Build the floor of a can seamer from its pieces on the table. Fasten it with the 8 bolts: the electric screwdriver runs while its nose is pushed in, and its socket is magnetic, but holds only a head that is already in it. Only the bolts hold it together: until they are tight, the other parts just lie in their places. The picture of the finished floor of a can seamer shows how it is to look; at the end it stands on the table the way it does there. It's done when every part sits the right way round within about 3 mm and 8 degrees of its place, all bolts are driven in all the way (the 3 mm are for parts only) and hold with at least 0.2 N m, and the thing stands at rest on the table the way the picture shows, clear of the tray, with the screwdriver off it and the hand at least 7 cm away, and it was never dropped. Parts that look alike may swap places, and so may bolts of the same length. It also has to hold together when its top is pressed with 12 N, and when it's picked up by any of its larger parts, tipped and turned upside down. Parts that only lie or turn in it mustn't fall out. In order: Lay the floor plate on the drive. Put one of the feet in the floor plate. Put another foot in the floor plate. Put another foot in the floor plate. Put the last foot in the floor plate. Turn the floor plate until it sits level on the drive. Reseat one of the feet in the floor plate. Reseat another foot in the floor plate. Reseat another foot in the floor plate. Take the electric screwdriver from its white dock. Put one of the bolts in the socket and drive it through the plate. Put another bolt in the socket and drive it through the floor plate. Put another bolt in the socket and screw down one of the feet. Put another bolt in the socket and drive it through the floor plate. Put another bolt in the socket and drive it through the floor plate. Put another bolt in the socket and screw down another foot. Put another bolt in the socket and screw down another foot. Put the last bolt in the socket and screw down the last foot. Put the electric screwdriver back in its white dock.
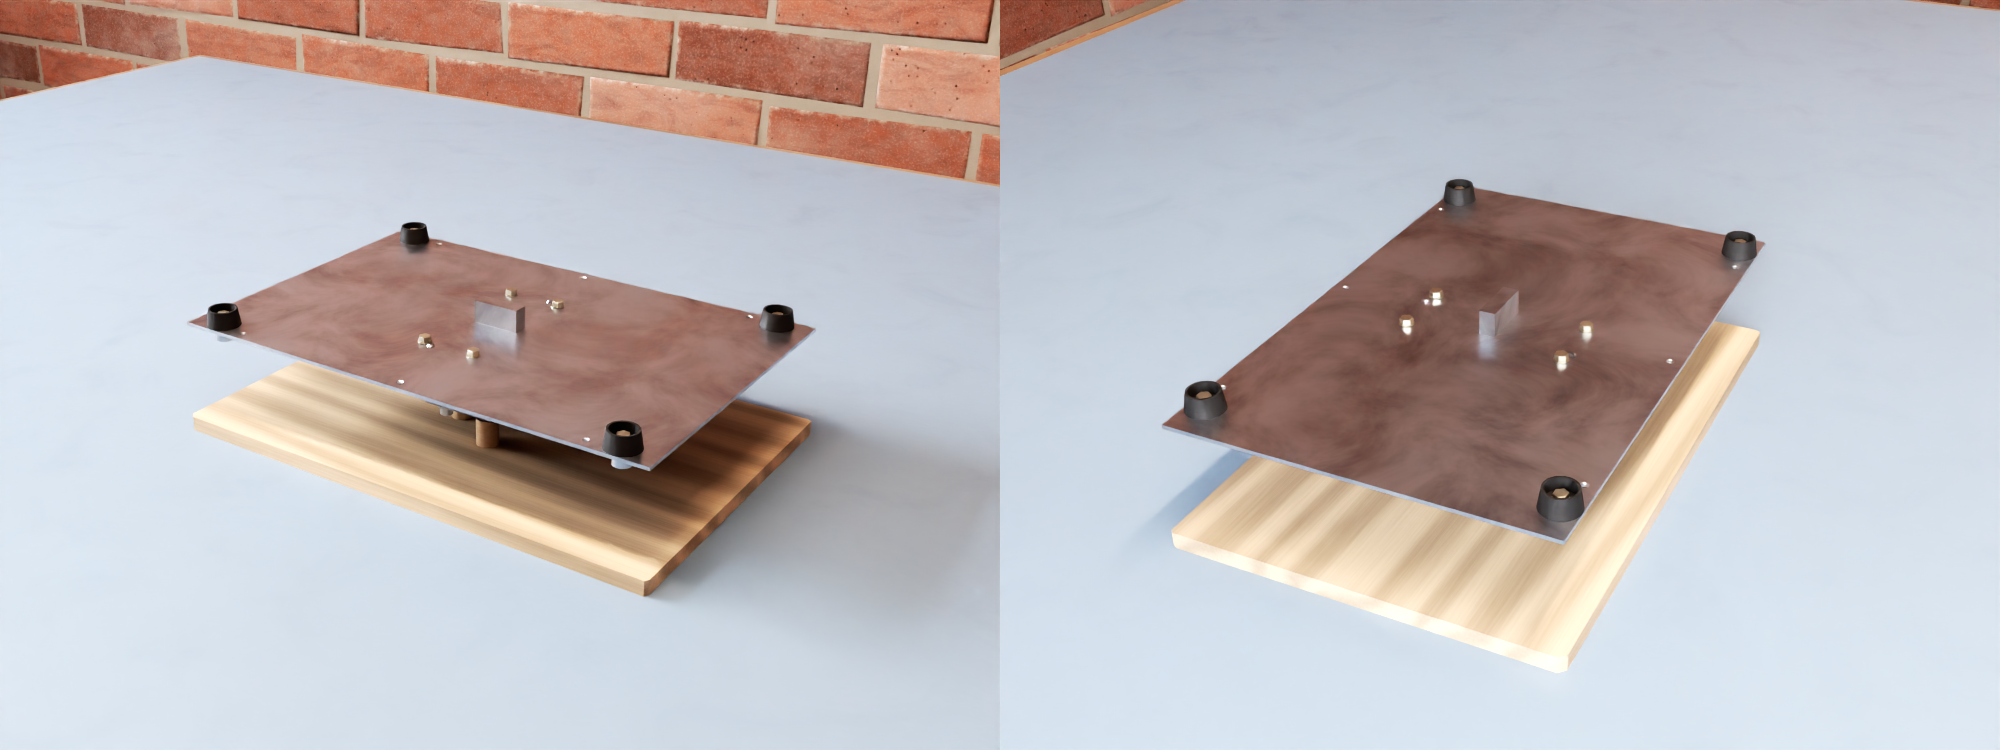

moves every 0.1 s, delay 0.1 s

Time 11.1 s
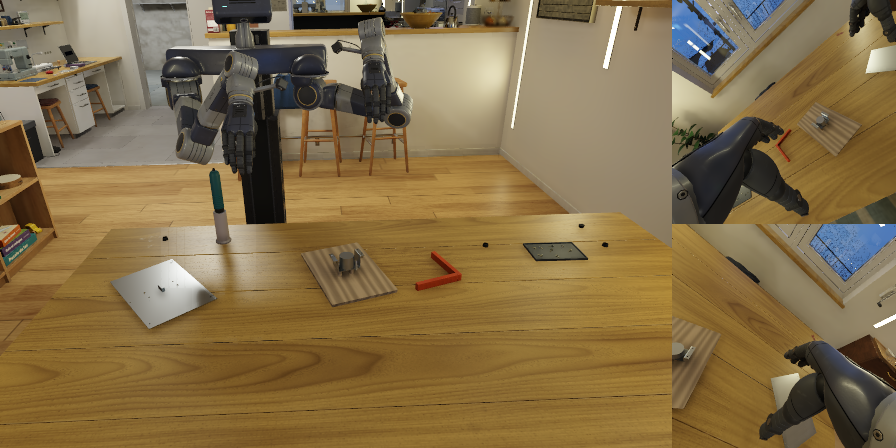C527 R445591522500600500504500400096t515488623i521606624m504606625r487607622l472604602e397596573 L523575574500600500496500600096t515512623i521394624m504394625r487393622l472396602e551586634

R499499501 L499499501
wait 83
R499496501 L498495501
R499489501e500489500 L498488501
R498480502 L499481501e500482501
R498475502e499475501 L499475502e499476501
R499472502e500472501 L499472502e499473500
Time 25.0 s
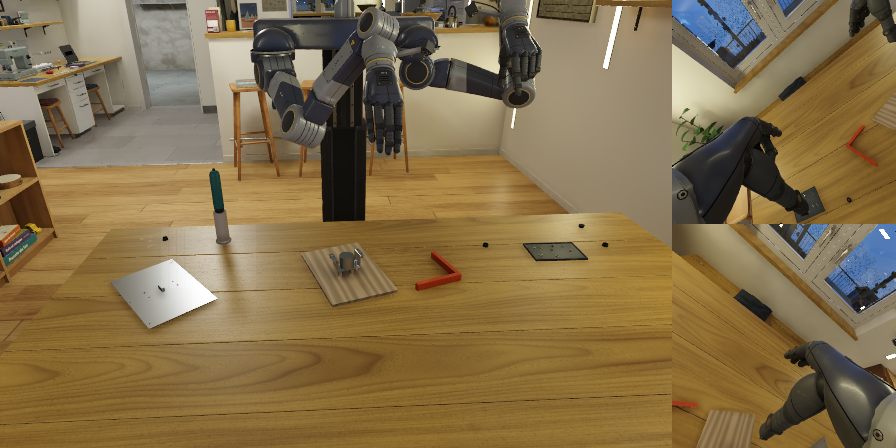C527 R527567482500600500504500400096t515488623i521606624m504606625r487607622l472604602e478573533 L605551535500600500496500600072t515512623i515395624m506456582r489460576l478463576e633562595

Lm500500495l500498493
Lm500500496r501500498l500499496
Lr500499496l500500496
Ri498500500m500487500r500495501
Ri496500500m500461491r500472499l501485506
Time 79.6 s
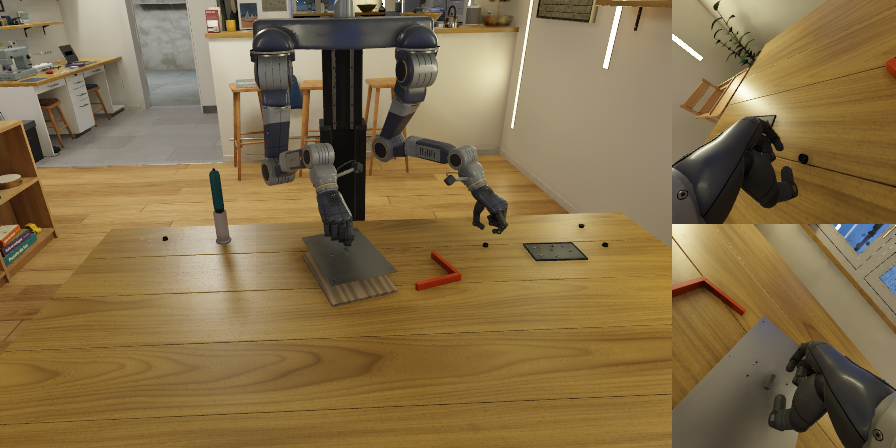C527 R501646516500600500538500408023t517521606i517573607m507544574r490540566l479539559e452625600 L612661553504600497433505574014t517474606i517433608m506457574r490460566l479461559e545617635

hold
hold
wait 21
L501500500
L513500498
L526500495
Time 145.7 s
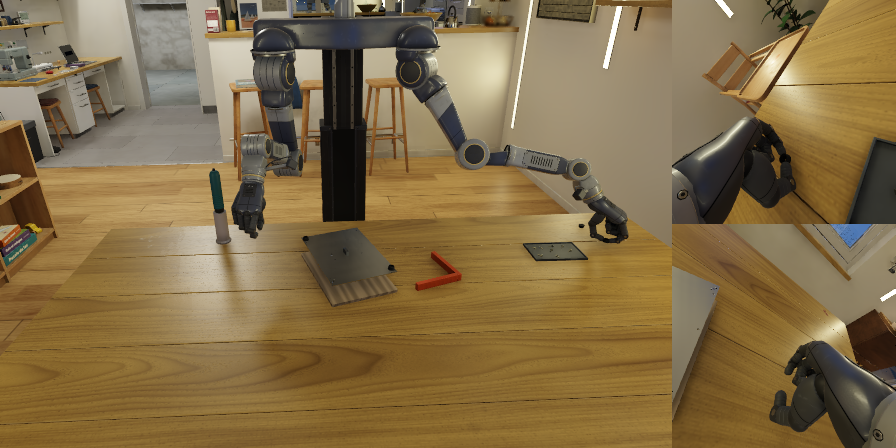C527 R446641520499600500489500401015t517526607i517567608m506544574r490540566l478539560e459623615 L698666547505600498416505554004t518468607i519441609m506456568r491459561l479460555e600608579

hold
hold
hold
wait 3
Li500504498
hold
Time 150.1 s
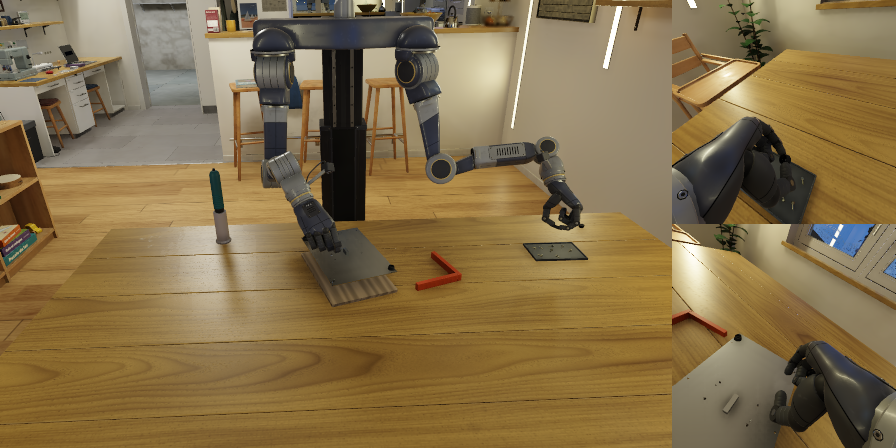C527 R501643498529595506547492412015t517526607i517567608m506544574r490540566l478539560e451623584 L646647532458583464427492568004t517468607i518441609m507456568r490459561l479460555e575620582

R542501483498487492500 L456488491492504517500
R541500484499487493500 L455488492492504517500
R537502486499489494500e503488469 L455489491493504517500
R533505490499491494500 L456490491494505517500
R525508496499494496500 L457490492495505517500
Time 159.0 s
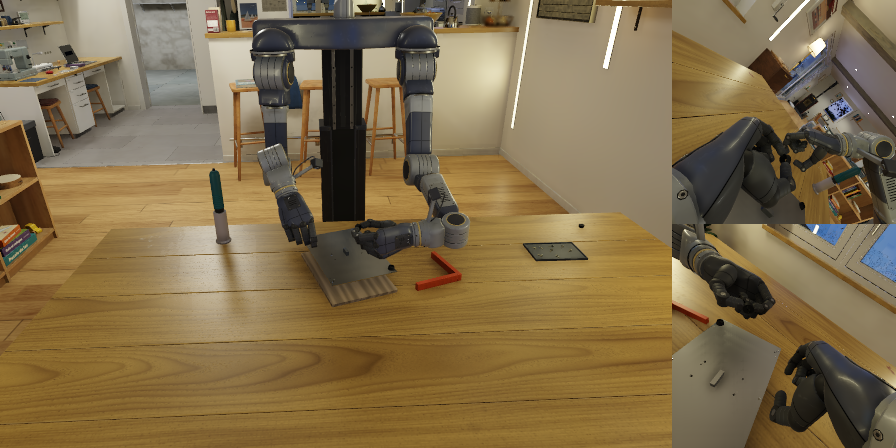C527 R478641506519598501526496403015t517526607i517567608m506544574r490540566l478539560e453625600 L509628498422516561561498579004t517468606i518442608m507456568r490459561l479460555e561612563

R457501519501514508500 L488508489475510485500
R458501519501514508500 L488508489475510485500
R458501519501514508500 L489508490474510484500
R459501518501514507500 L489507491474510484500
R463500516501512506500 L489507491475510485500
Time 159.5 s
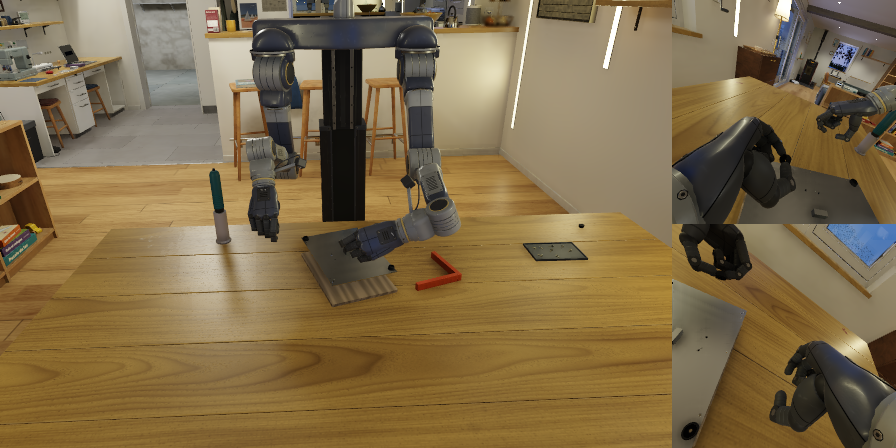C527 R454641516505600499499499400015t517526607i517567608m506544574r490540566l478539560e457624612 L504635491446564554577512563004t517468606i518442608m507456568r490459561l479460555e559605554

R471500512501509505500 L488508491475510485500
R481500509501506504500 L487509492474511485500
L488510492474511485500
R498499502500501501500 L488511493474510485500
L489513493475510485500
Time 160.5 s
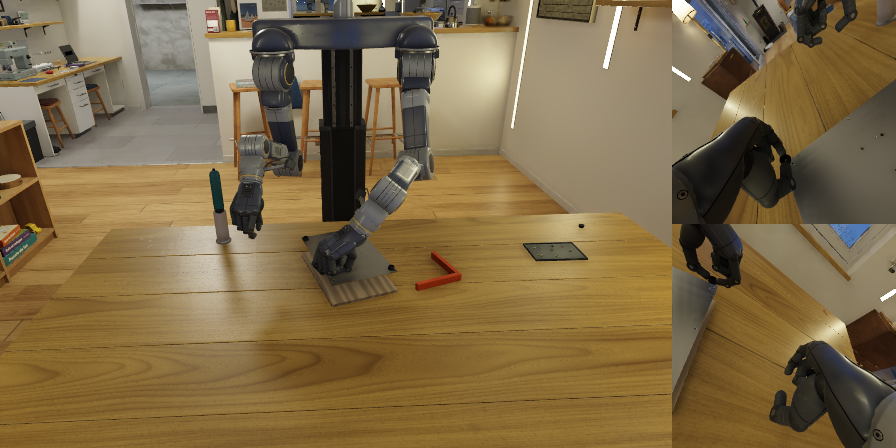C527 R445641519500600500489500401015t517526607i517567608m506544574r490540566l478539560e459623614 L496652482494600498597506525004t517468606i518442608m507456568r490459561l479460555e555607556

hold
hold
hold
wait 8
Li501503498
hold
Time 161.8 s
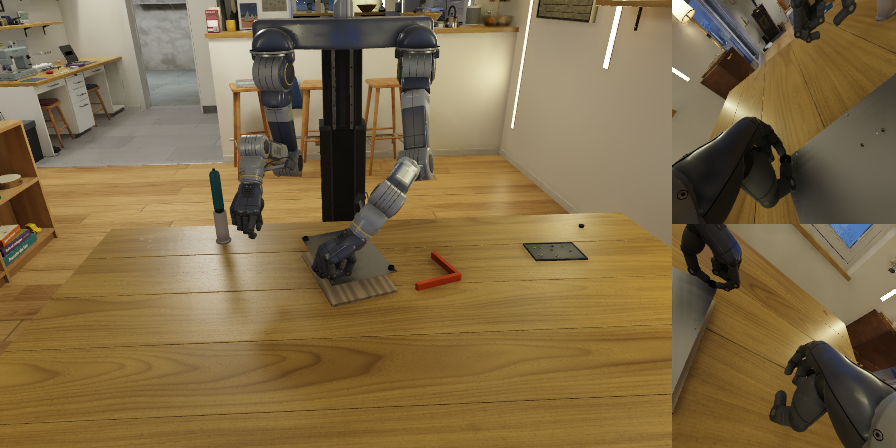C527 R445641519500600500489500401015t517526607i517567608m506544574r490540566l478539560e459623614 L496653482494600498596506526004t517468606i518442608m507456568r490459561l479460555e555607556

hold
L500501501
L500505501503500500500
L500506501505500500500
L500504500
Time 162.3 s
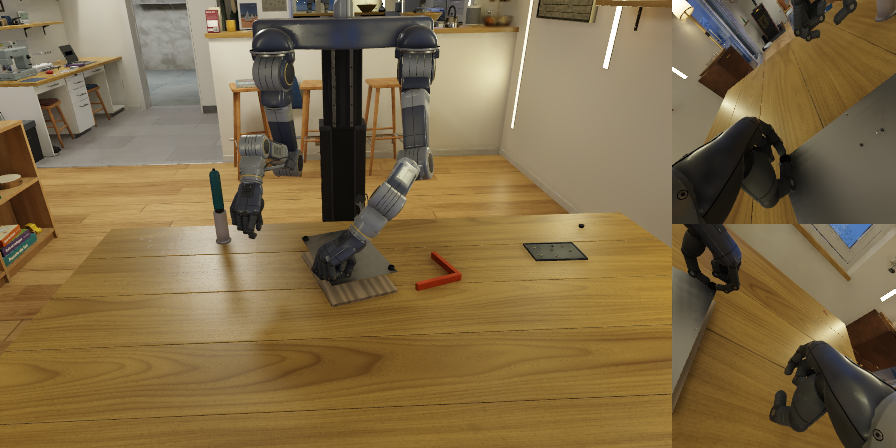C527 R445641519500600500489500401015t517526607i517567608m506544574r490540566l478539560e459623614 L496654482494600502596505526004t517468606i519442608m507456568r490459561l479460555e554606555

L500501501501500500500
hold
L501499501
L501499502
hold
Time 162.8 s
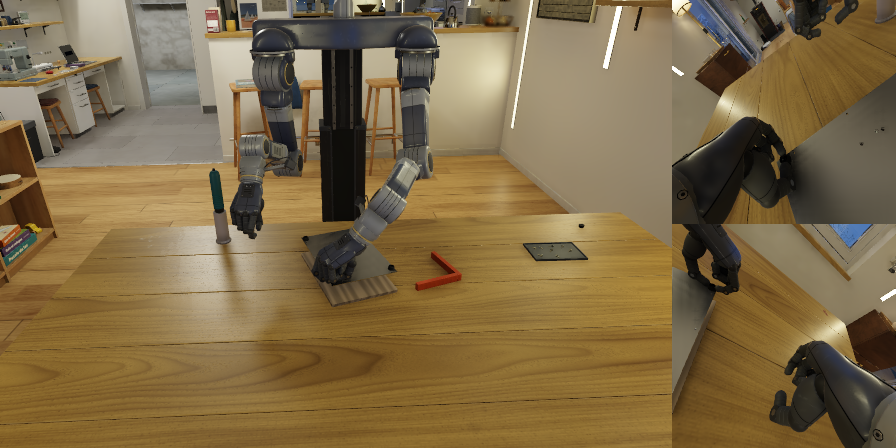C527 R445641519500600500489500401015t517526607i517567608m506544574r490540566l478539560e459623614 L496655482494600503596505526004t517468606i519442608m507456568r490459561l479460555e554605555

L500499502
L499499502
hold
L499499501t500498499
L500499500t501498499
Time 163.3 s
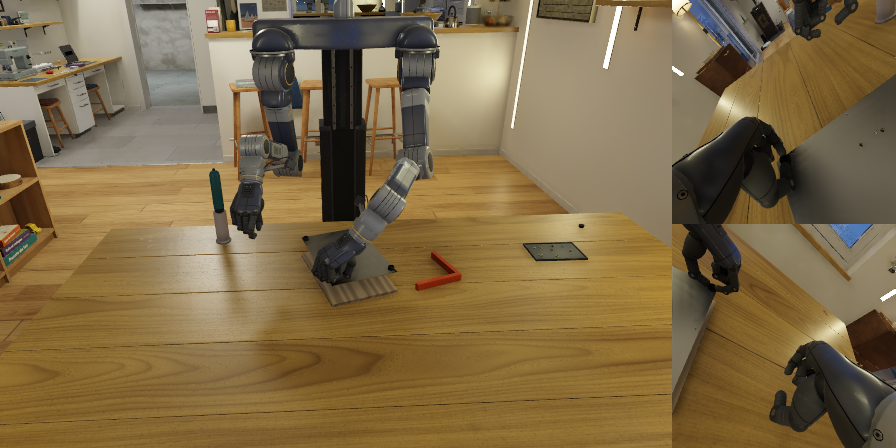C527 R445641519500600500489500401015t517526607i517567608m506544574r490540566l478539560e459623614 L496655482494600503596505526003t517468606i519443608m507456568r490459560l479460555e554605555

hold
L500500500
L500500501
hold
Lt500498499
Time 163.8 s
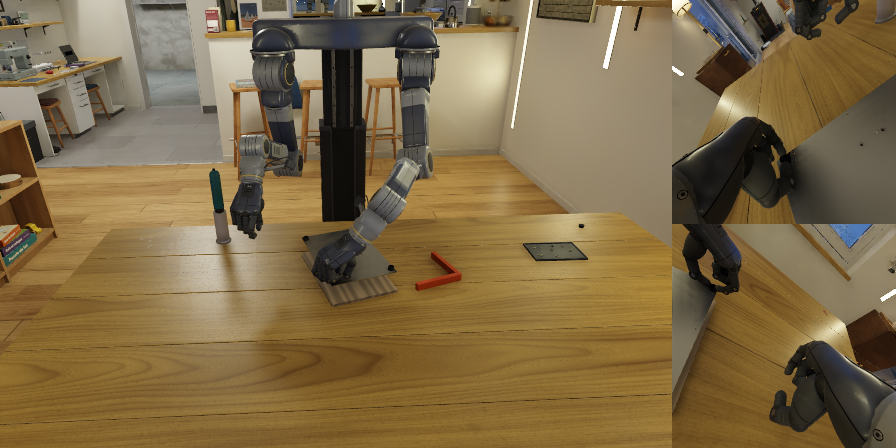C527 R445641519500600500489500401015t517526607i517567608m506544574r490540566l478539560e459623614 L496655482494600503596505526002t518467606i519443607m507456568r490459560l479460555e554605554

hold
hold
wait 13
L500500501
hold
Lt500500499i500500499m500500501r500500501l500500501
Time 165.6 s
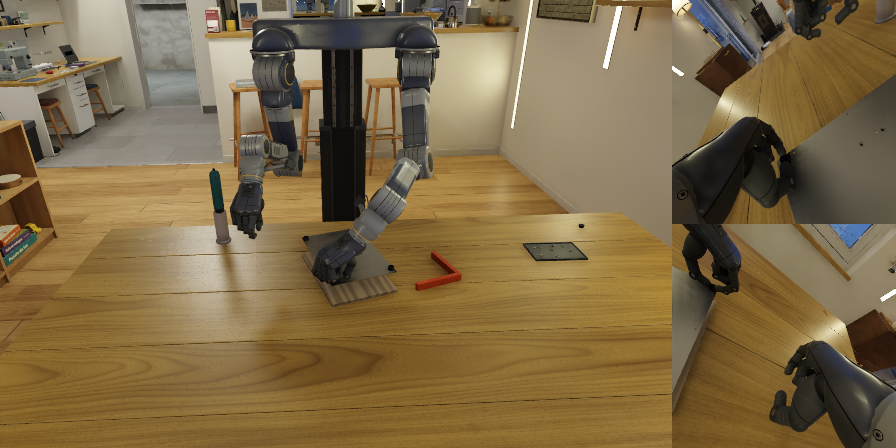C527 R445641519500600500489500401015t517526607i517567608m506544574r490540566l478539560e459623614 L496655482494600503596505526002t518467606i519443608m507456568r490459560l479460555e554605554

Lt500503500i499495500m500501503r500500502l500500502
L500500501t500506500i499491500m500501505r500500504l500501504
Lt500507501i499490501m500500505r500501505
Li498490501
Lt500502500l500500501
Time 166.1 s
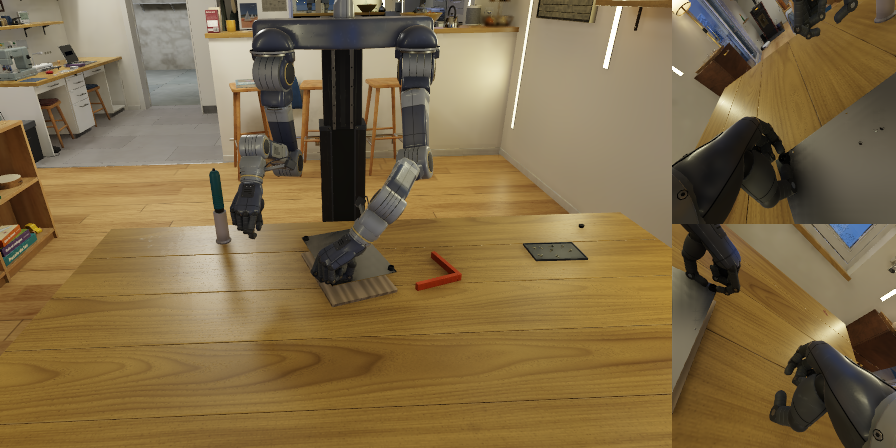C527 R445641519500600500489500401015t517526607i517567608m506544574r490540566l478539560e459623614 L496655482494600503596505526012t517473607i518435607m507457574r490460565l479461559e554605555

Li500499500
Li500501500
L503491499
L505481497
L506479495
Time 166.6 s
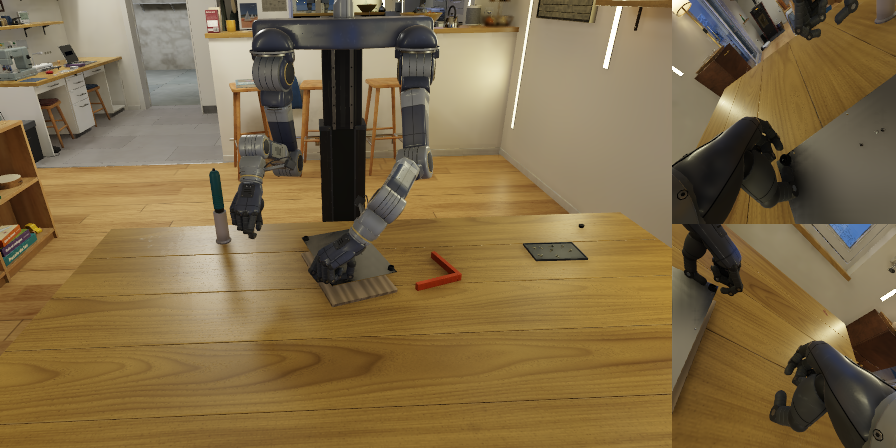C527 R445641519500600500489500401015t517526607i517567608m506544574r490540566l478539560e459623614 L496653481494600503596505526015t517474606i517432608m506456574r490460566l479461560e554605554

L507483494
L506490496
L503495499
hold
hold
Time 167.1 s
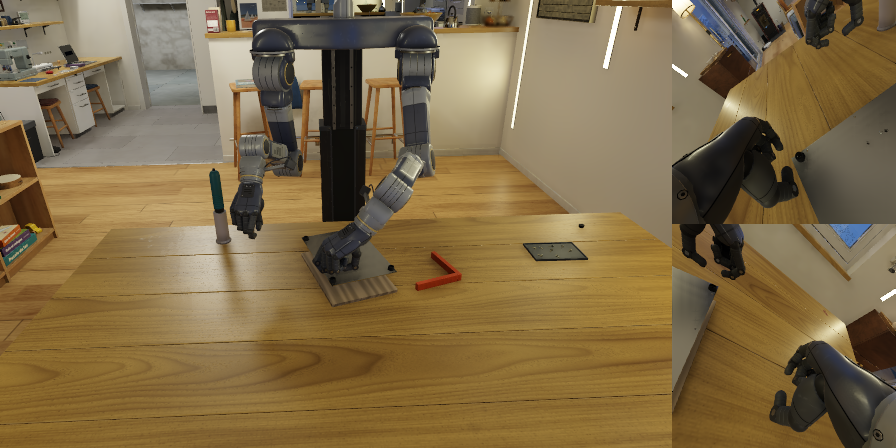C527 R445641519500600500489500401015t517526607i517567608m506544574r490540566l478539560e459623614 L499647479494600503596505526015t517474606i517432608m506456574r490460566l479461560e555603552

L500500501
hold
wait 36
L504493503500499500500
L509484506500497500500
L521486513500492499500
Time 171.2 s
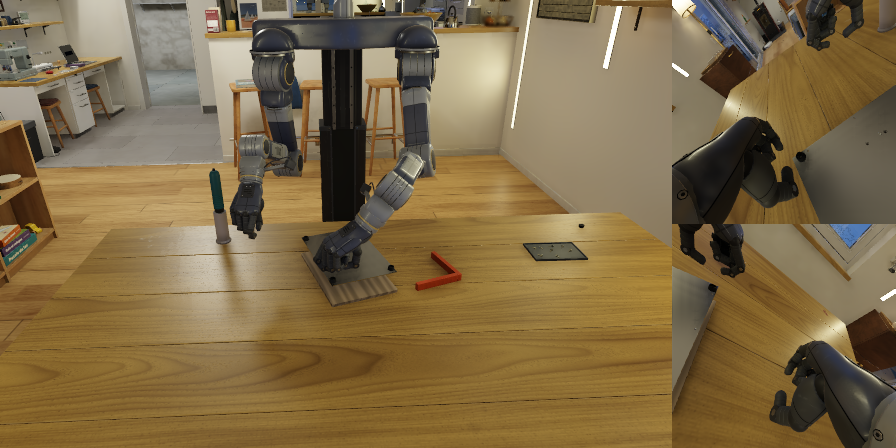C527 R445642519500600500489500401015t517526607i517567608m506544574r490540566l478539560e459623614 L500644480494600503596505528015t517474606i517432608m506456574r490460566l479461560e556604553

L535495520500486499500
L543501524500484500500
L545502524500483500500
L544503524501483499500
L543504524501483499500
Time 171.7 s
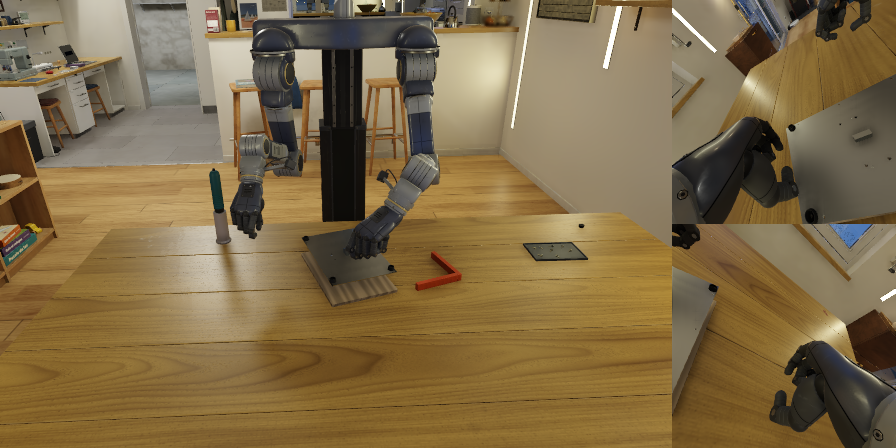C527 R445641519500600500489500401015t517526607i517567608m506544574r490540566l478539560e459623614 L522643491494600501584504555015t517474606i517432608m506456574r490460566l479461560e564618573

L543503523501483499500
L545503523501483499500
L545503524500483499500
L544502524500484499500
L543502524501484499500
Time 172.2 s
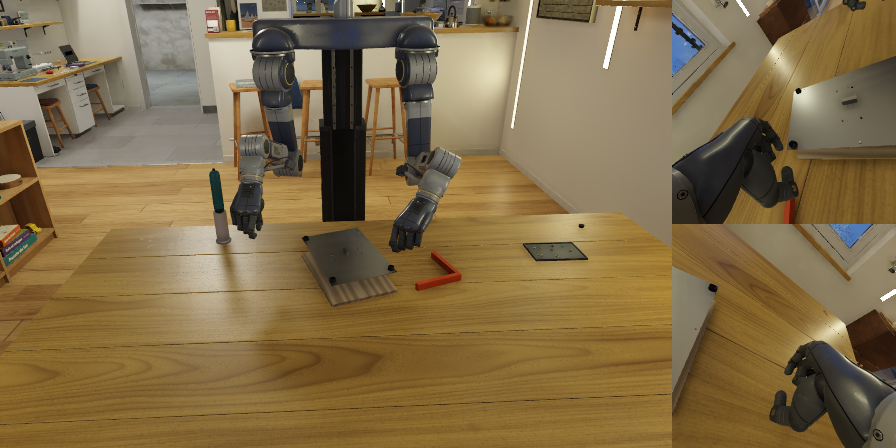C527 R445641519500600500489500401015t517526607i517567608m506544574r490540566l478539560e459623614 L546645504495600499562504578015t517474606i517432608m506456574r490460566l479461560e564624593

L543503523501483499500
L543503523500483499500
L543503523500483499500
L543502524501484499500
L543502524501484499500
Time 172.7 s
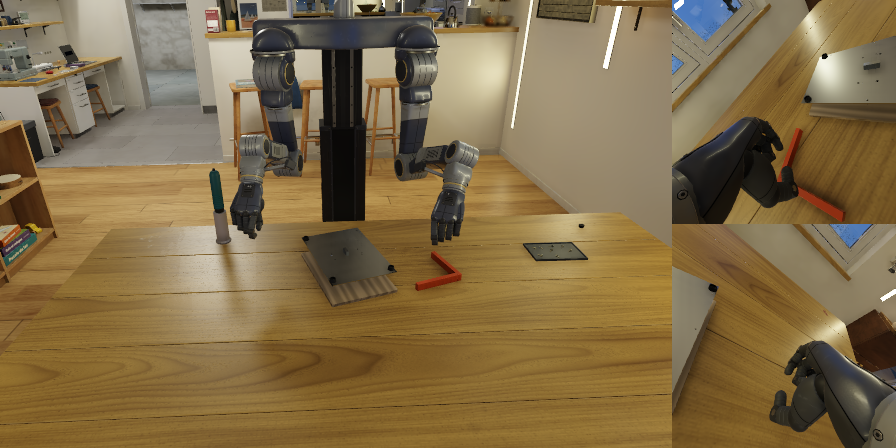C527 R445641519500600500489500401015t517526607i517567608m506544574r490540566l478539560e459623614 L569646516496600498534503594015t517474606i517432608m506456574r490460566l479461560e559625606

L543502524500483499500
L542503523500483499500
L542502523500483499500
L542502524500483499500
L542502524500483499500
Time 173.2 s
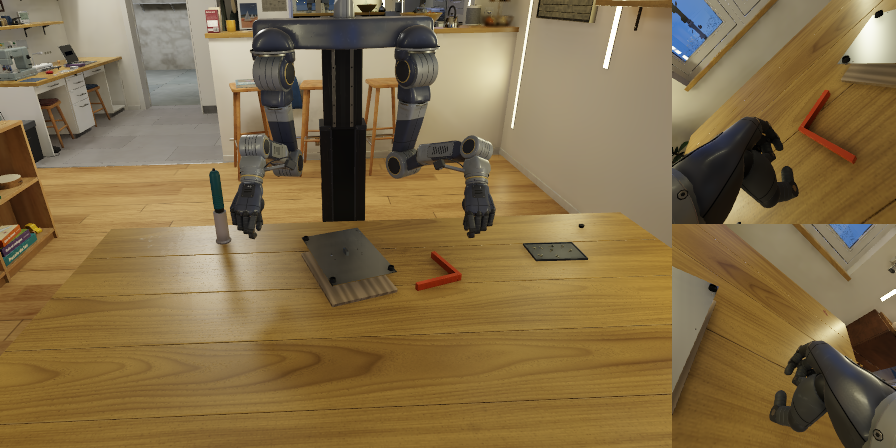C527 R445641519500600500489500401015t517526607i517567608m506544574r490540566l478539560e459623614 L593647528498600497502503600015t517474606i517432608m506456574r490460566l479461560e554624612

L542502524501484499500
L543502524501484500500
L543502524500483500500
L542502523500483499500
L543502523500483499500
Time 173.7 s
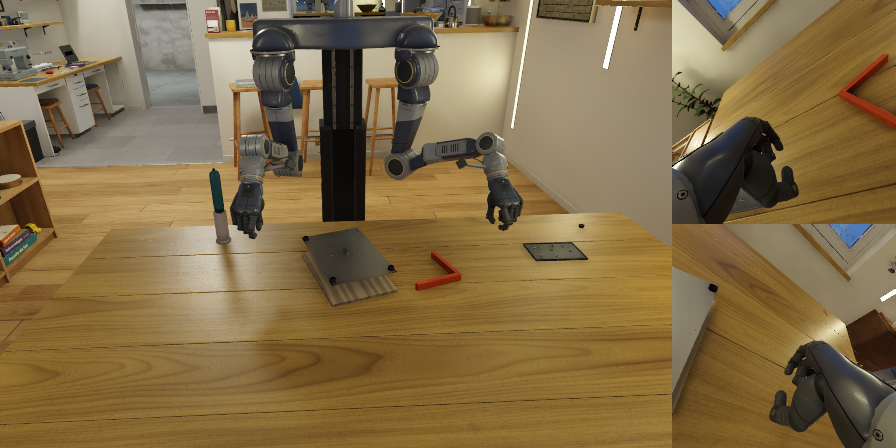C527 R445641519500600500489500401015t517526607i517567608m506544574r490540566l478539560e459623614 L616649541499600497471503596015t517474606i517432608m506456574r490460566l479461560e553624609

L543502523500483499500
L543502523500483499500
L542502523500483499500
L541502523500483499500
L541502524501483499500
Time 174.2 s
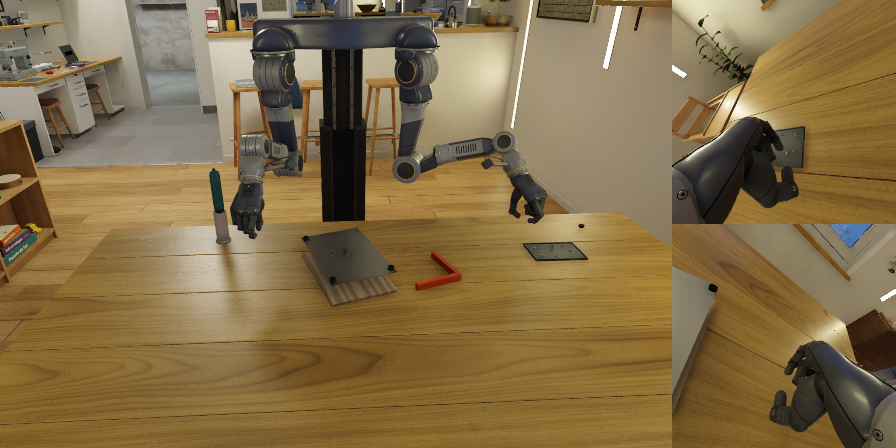C527 R445641519500600500489500401015t517526607i517567608m506544574r490540566l478539560e459623614 L640650553501600497442503582015t517474606i517432608m506456574r490460566l479461560e559625602

L542502524501483499500
L542501523500483499500
L542501522500483499500
L542502523500483498500e522496490
L542502523500484498500
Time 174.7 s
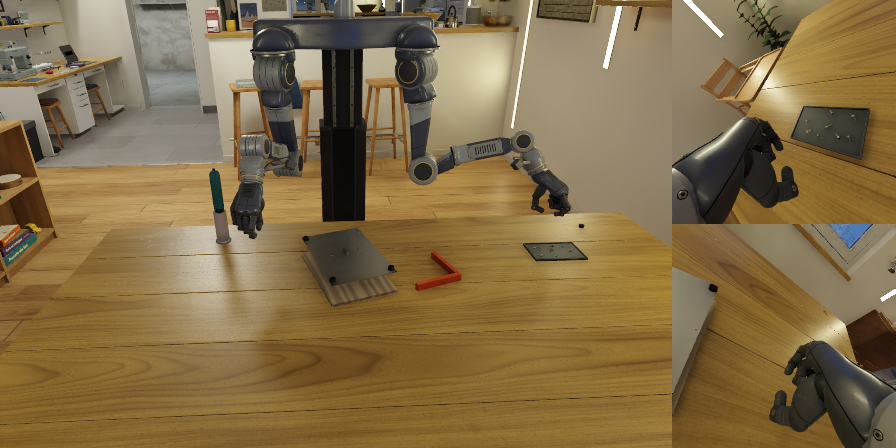C527 R445641519500600500489500401015t517526607i517567608m506544574r490540566l478539560e459623614 L664652565503600498419503559015t517474606i517432608m506456574r490460566l479461560e570623595

L542501523500484499500
L542501523500483499500
L541502523501483499500
L541502523501483499500
L537506521500485499500
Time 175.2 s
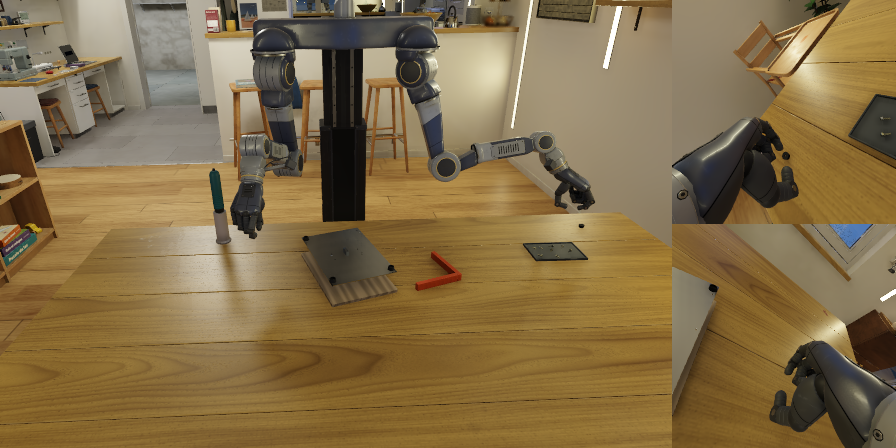C527 R445641519500600500489500401015t517526607i517567608m506544574r490540566l478539560e459623614 L687653578504600500405504531015t517474606i517432608m506456574r490460566l479461560e586618589

L530513517500488498500
L519518511500492498500
L507520504
L500514500
L498506500
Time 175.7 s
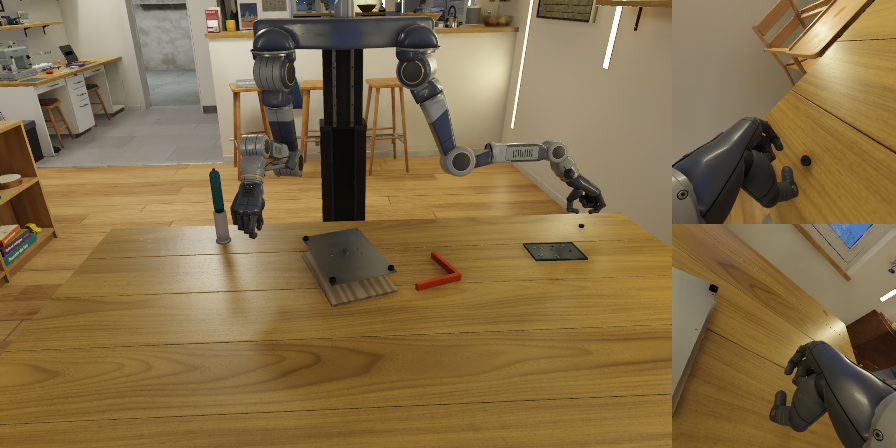C527 R445641519500600500489500401015t517526607i517567608m506544574r490540566l478539560e459623614 L696662582505600500402505519015t517474606i517432608m506456574r490460566l479461560e592615588

hold
L498499500500500500500
hold
L499499501
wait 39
L499500500
L498508495
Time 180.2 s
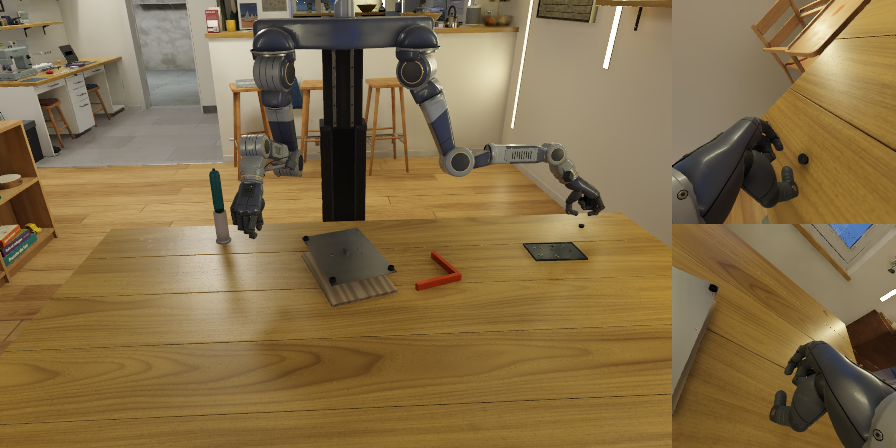C527 R445641519500600500489500401015t517526607i517567608m506544574r490540566l478539560e459623614 L696662582505600500402505519015t517474606i517432608m506456574r490460566l479461560e591616588

L497518489
L497520490
L497515495
L498508500
L499502501
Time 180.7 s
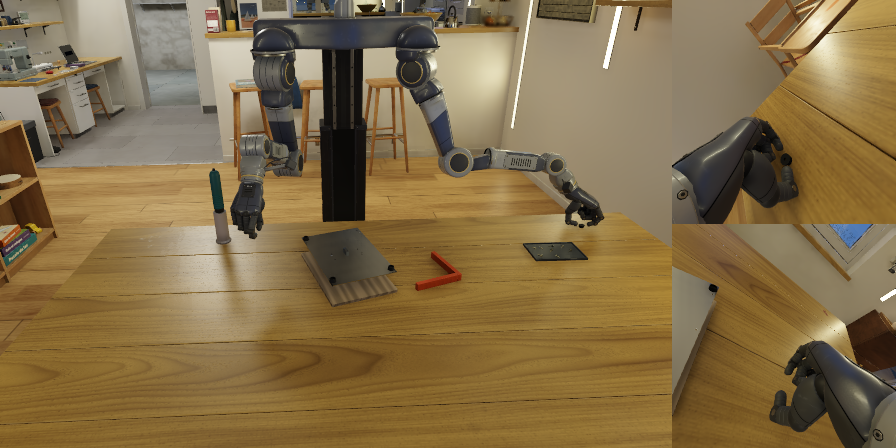C527 R445641519500600500489500401015t517526607i517567608m506544574r490540566l478539560e459623614 L695671578505600500402505519015t517474606i517432608m506456574r490460566l479461560e590616588

hold
hold
hold
hold
Lt499500501
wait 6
Lt500495500i500505500
hold
Li501505500
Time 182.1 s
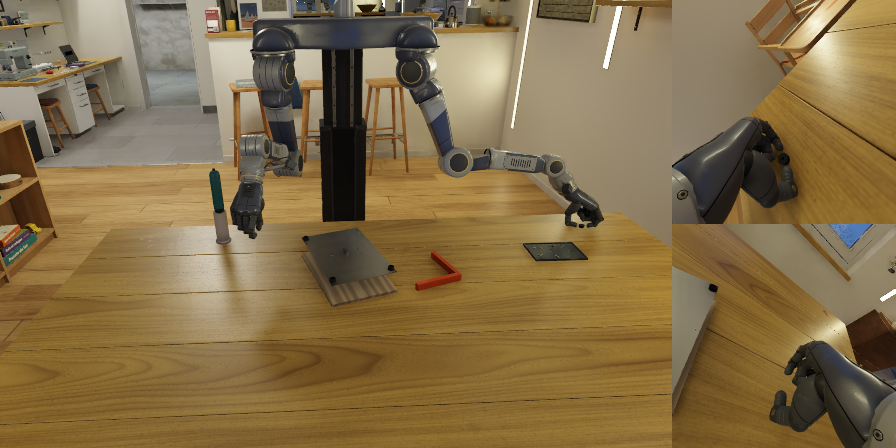C527 R445641519500600500489500401015t517526607i517567608m506544574r490540566l478539560e459623614 L695671578505600500402505519012t517472606i517434608m507456574r490460566l479461560e590616587

Li501505500
Li501505500
Lt500498500i500505500
Lt501501500i500501499
Lt501500500i500501499m500500497r500499498l500500498
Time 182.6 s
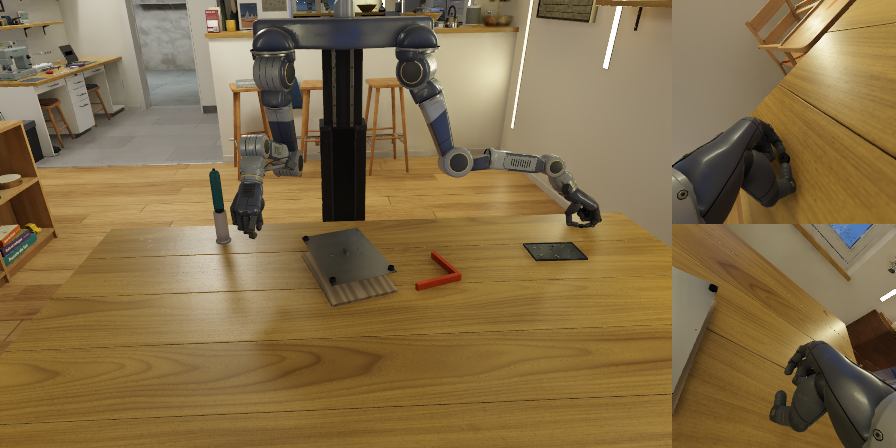C527 R445641519500600500489500401015t517526607i517567608m506544574r490540566l478539560e459623614 L695671578505600500402505519006t517469606i518440608m507456574r490460566l479461560e590616588

Lt501499500i501503499r500500497
Lt500498500m500500497l500500497
Li500503499m500500497r500500497
Lm500500497l500499498
L499498501r500499498
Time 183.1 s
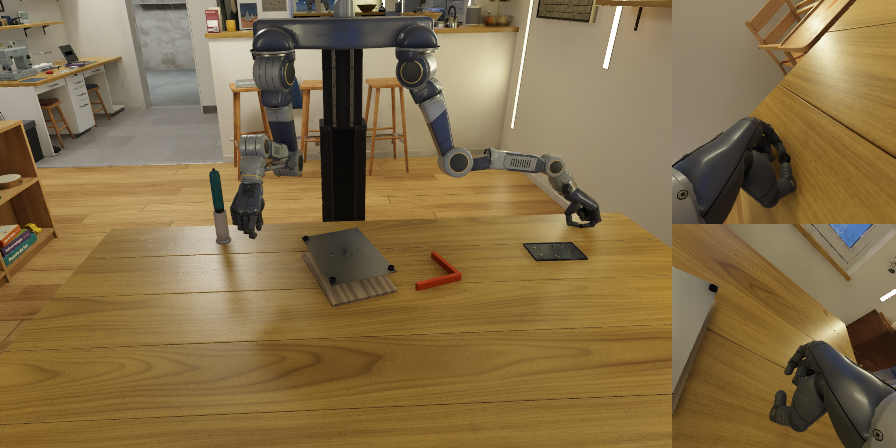C527 R445641519500600500489500401015t517526607i517567608m506544574r490540566l478539560e459623614 L695671578505600500402505519005t517468606i518441608m507456570r490460563l479461556e590616588

L499494501
L500490500l500500499
L500486500r500500499
L499488501
L499494501
